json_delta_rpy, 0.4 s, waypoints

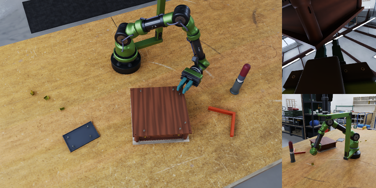R 360 144 118, 50 -86 6, 87 50 3, 20. Camera 943 -341 1097, -53 24 -81, 41 91 1

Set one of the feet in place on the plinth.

{"arm": {"position": {"x": -2.7, "y": 5.0, "z": 18.2}, "rotation": {"roll": 0.1, "pitch": 0.1, "yaw": 0.0}, "grip": 0.26}}
